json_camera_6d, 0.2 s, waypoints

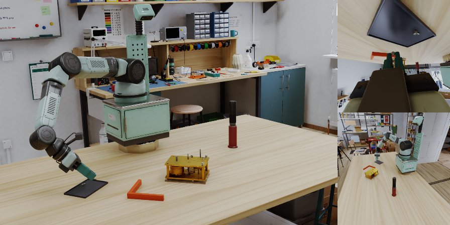R -286 232 1538, 71 64 30, -31 -10 94, 11. Camera 624, -4 -97 -23
{"arm": {"position": [-0.286, 0.232, 1.538], "rotation": [-0.633, 0.764, -0.129, -0.314, -0.101, 0.944], "gripper": 0.011}}

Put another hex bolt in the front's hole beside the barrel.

{"arm": {"position": [-0.255, 0.219, 1.546], "rotation": [-0.552, 0.730, -0.403, -0.491, 0.106, 0.865], "gripper": 0.000}}
